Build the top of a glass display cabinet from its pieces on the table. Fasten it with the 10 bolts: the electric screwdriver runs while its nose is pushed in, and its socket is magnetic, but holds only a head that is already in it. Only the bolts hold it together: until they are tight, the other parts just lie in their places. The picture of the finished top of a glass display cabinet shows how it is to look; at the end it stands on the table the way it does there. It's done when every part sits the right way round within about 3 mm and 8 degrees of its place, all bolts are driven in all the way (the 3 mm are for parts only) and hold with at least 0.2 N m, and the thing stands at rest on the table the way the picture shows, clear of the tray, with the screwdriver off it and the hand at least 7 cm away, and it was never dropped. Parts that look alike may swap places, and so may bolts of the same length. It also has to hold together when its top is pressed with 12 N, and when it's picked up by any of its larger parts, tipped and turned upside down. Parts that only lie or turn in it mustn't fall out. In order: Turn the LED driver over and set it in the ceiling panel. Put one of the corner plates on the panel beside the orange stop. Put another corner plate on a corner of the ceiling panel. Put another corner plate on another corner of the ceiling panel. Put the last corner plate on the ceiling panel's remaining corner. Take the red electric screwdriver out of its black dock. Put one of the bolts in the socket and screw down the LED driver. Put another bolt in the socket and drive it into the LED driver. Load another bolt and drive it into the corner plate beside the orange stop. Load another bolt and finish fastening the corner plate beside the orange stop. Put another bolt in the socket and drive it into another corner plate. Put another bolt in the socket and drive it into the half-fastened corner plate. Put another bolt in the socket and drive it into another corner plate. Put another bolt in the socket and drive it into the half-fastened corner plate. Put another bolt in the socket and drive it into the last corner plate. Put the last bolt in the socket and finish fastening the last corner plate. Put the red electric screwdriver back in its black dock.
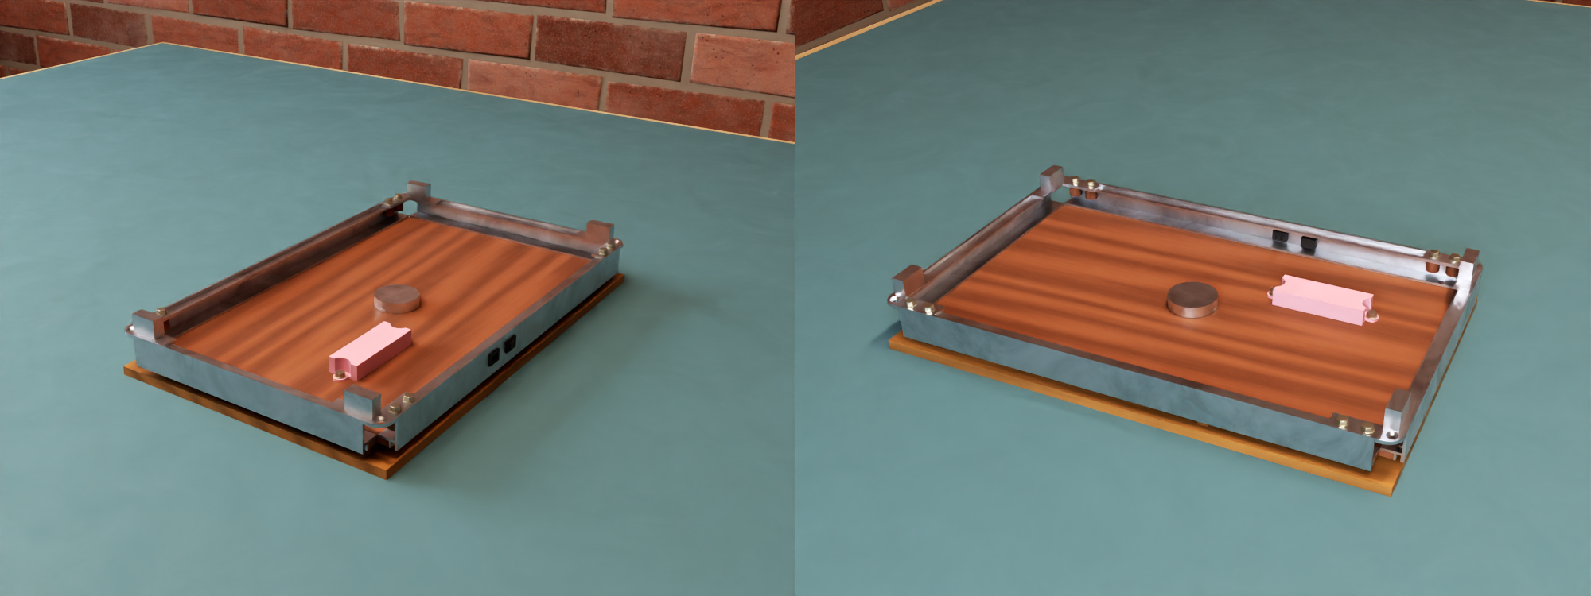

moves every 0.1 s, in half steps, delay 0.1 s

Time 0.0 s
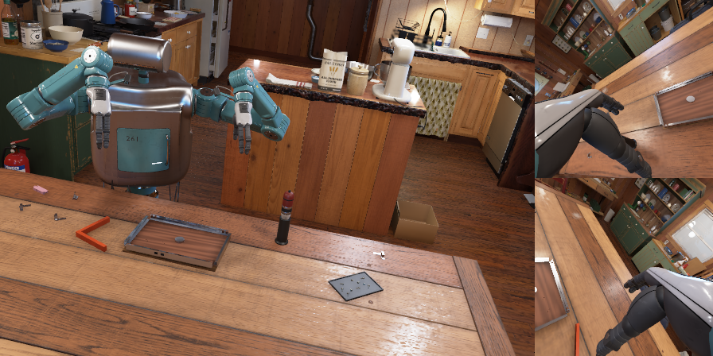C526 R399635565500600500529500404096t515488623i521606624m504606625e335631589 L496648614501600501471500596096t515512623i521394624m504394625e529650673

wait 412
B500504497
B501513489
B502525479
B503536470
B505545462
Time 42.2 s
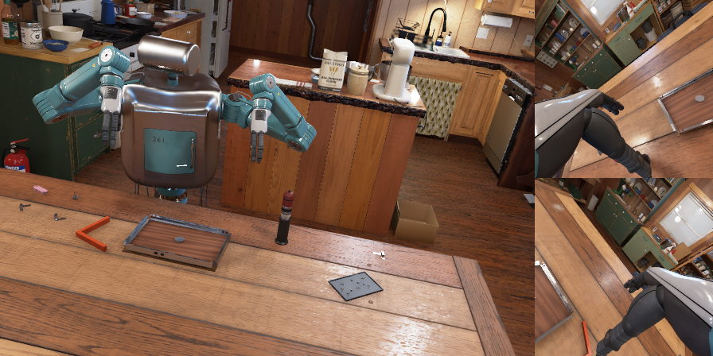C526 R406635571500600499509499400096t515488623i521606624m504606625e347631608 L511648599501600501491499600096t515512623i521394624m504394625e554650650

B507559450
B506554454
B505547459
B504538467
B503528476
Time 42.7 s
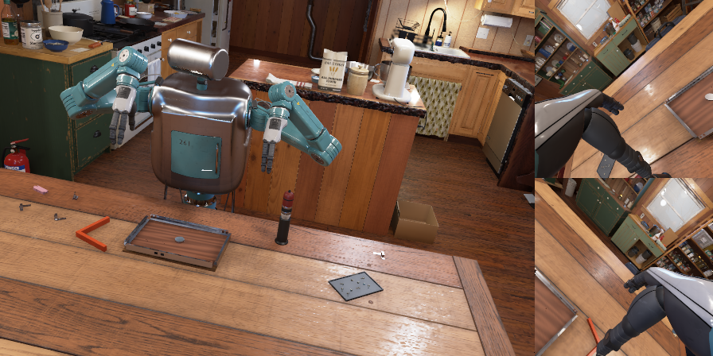C526 R412635575500600500490500401096t515488623i521606624m504606625e361631622 L521648583501600501510499599096t515512623i521394624m504394625e573650625

B501517486
B500507494
hold
hold
hold
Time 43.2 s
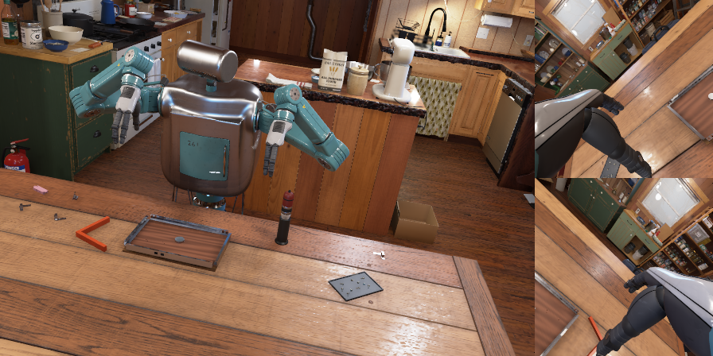C526 R414635576500600500485500401096t515488623i521606624m504606625e366631626 L522648579501600500515500599096t515512623i521394624m504394625e577650617

hold
hold
hold
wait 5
R500496500 L500496500
R500484503 L500484503e498486504
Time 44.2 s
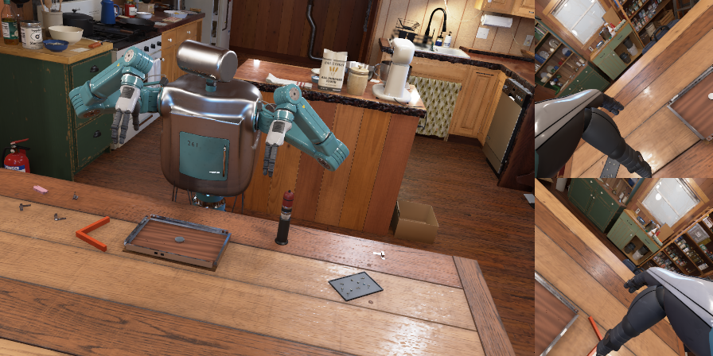C526 R414635576500600500485500401096t515488623i521606624m504606625e366631626 L522648579501600500515500599096t515512623i521394624m504394625e577650617

R501466504 L500468503e498470507
R501452504 L501452504e498456513
R500446503499500501500 L501446501e496448514
R500440500 L500438500499500501500e495440515
R500436500e522454510 L500436500e493438517
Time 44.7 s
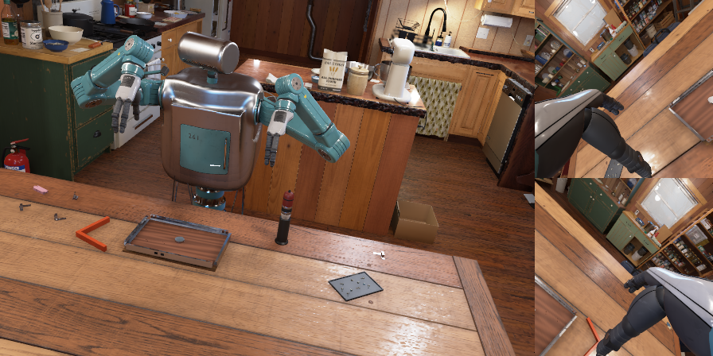C526 R414625576499600499485499401096t515488623i521606624m504606625e367622628 L522639579501600500515500599096t515512623i521394624m504394625e576641619

R500436500e525456507 L500436500e492438518
R500442497e521456511 L500442497e491442517
R500452497e516458512 L499450499e489450515
R500464497 L499462499501500499500e488462514
R500476497501500499500 L500478497e488478511
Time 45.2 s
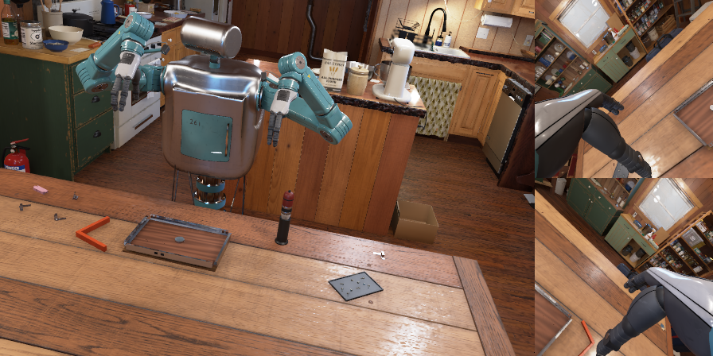C526 R414608576499600499485499401096t515488623i521606624m504606625e372607631 L522622579501600500515500599096t515512623i521394624m504394625e575624622

R497492497e508496503 L500492497
Le494502505
hold
hold
hold
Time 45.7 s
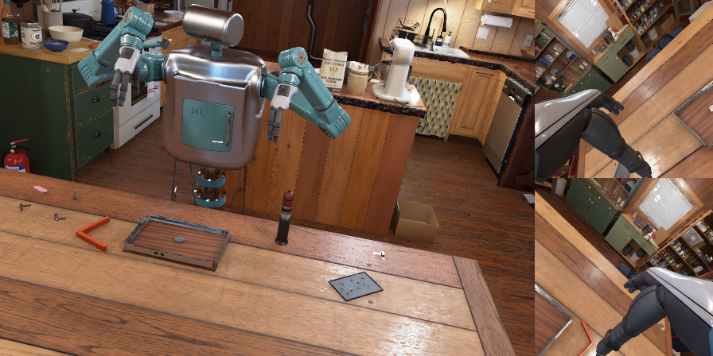C526 R414607576500600500485500401096t515488623i521606624m504606625e373607631 L522620579501600501515499599096t515512623i521394624m504394625e574623623

hold
L500498500
hold
hold
hold
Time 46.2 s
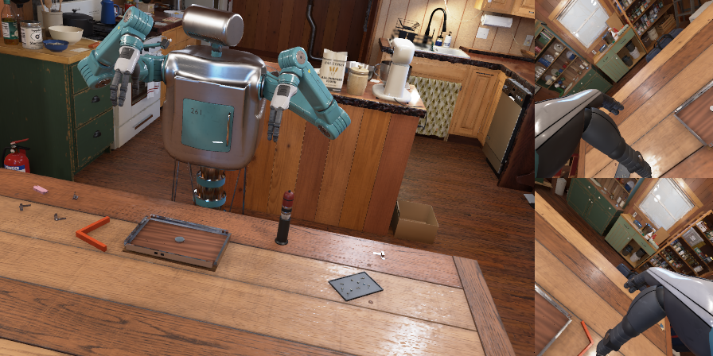C526 R413606576500600500485500401096t515488623i521606624m504606625e373606631 L522620579501600500515499599096t515512623i521394624m504394625e573623623

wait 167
Rm500499500
Ri498500500m500485500
Ri496500500m500453485
Ri495500500m501445465
Rm502458453
Ri498500500m502482464
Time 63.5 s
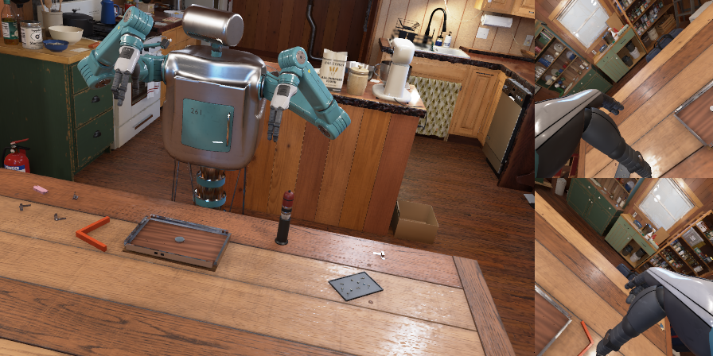C526 R413606576500600500485500401076t515488623i517605624m505553601e373606631 L522620579501600500515499599096t515512623i521394624m504394625e573623623

hold
hold
hold
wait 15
R500502500t500501500i500499500
R490520504t500507501i500493501e480506510
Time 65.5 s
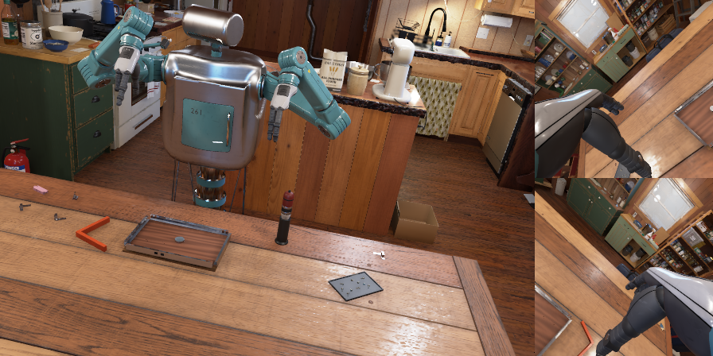C526 R413606576500600500485500401071t515488623i516605624m506543575e373606631 L522620579501600500515499599096t515512623i521394624m504394625e573623623

R477542510t500512501i500489501e454512523
R462562515500502500500t500514500i499486498e433514539
R455574516t500513495i500486491e427512550
R452580519500502500500t500512488i500486484e428516557
R451588520500504500500t500512484i501489486
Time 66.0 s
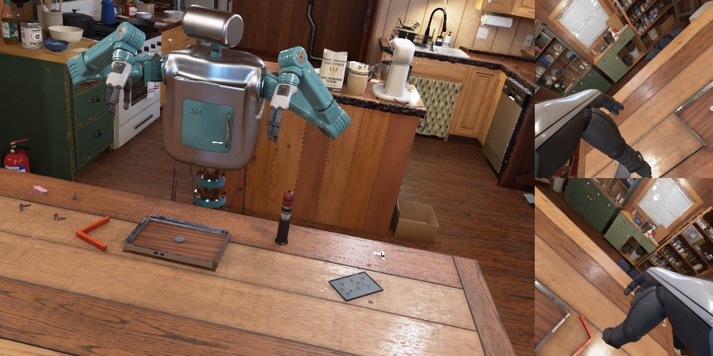C526 R405620579499600499484499401043t516506622i515585619m506543575e360609639 L522620579501600500515499599096t515512623i521394624m504394625e573623622

R449588519t500509487i501490491
R448588514501502499500t500506493i500497497
R450588516501502499500i500497499
R448588517500504500500t501504499i500498500
R451588515500504500500t500503499i500497499m500500499
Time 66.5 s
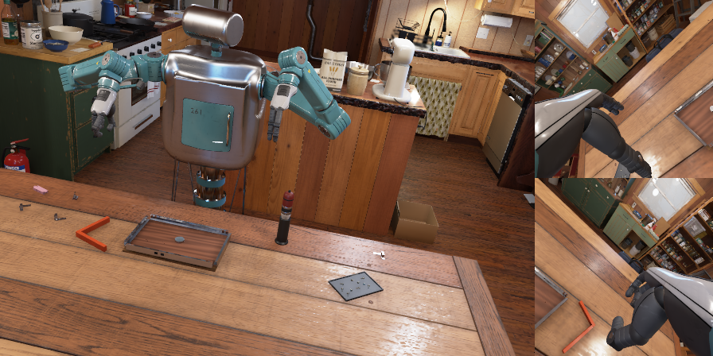C526 R392644584499600500482500402026t516518607i516574607m506543575e347620653 L522620579501600500515499599096t515512623i521394624m504394625e573623623

R453590510500504500500t501508498i501493498m500500497
R454592506500504500500t501512497i502489496
R454592506500504500500t501510498m500500497
R455594503500504500500t500496501i499505502m500500502
R456594502500506500500
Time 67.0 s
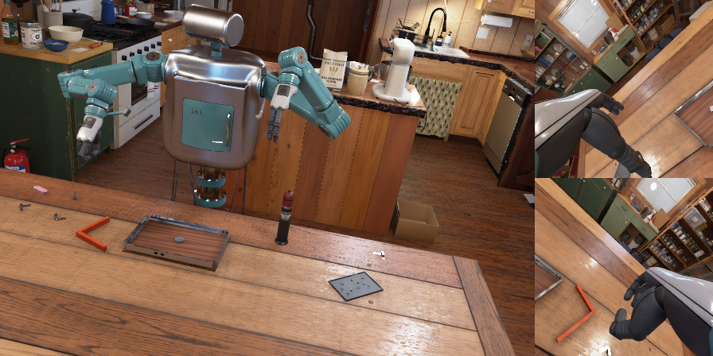C526 R378670586499600500478500403010t517529604i518564605m506543572e339631668 L522620579501600500515499599096t515512623i521394624m504394625e573623623

R455594498500506500500
R456592494499506501500t500497501
R454590493499510501500e499520514
R451586496500512500500
R442574504500512500500
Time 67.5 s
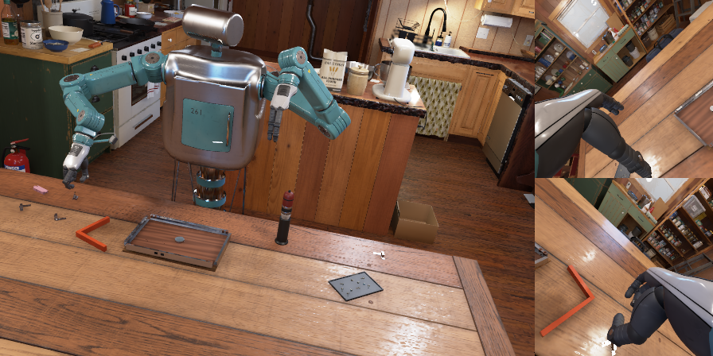C526 R366695585499600500470500405021t517522606i517572607m506543574e339637673 L522620579501600500515499599096t515512623i521394624m504394625e573623623

R434562514499512501500
R428546530499512501500
R424534547500512500500
R422524560500510500500
R427520569499508499500
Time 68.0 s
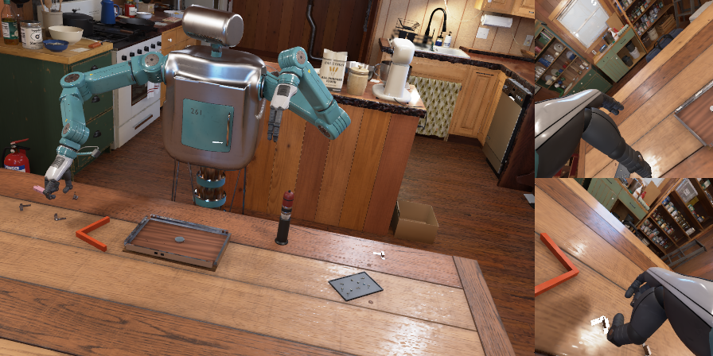C526 R349706592499600500461500408021t517522606i517572607m506543574e337638680 L522620579501600500515499599096t515512623i521394624m504394625e573623623

R431518573499506499500
R434516576500506500500
R435516575500506500500
R435516575500504500500
R437516576500504500500
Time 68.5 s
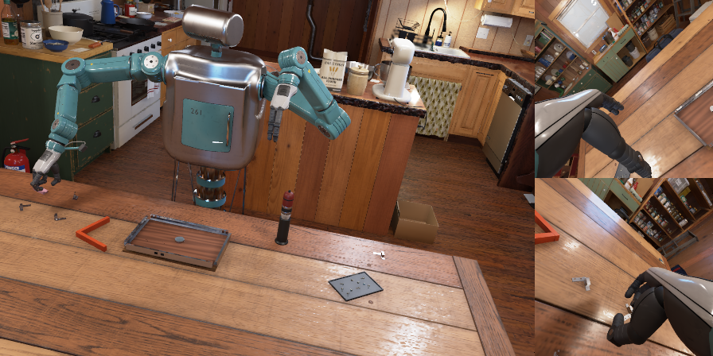C526 R331710612499600499456499410021t517522606i517572607m506543574e332628696 L522620579501600500515499599096t515512623i521394624m504394625e573623623

R439516579500504500500
R440518576501504499500
R441520572
R446522562500502500500
R455526552500502500500
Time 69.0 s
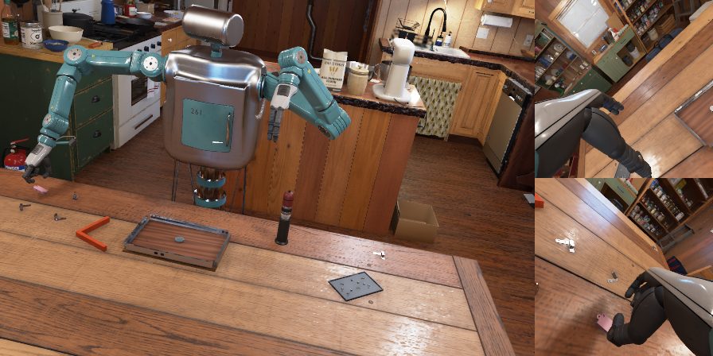C526 R315715632500600500454500411021t517522606i517572607m506543574e331618706 L522620579501600500515499599096t515512623i521394624m504394625e573623623

R468530537
R480534523500502500500
R491524511
hold
R500502500
